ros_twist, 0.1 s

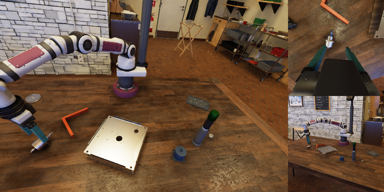R 408 -358 868, -6 6 -100, 54 84 2, 66. Camera 755 -66 1329, -75 20 -62, 17 98 11

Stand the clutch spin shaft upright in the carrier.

twist: {linear: {x: -0.040, y: -0.074, z: -0.036}, angular: {x: -0.03, y: 0.04, z: -0.42}}
gripper: {position: 0.066}
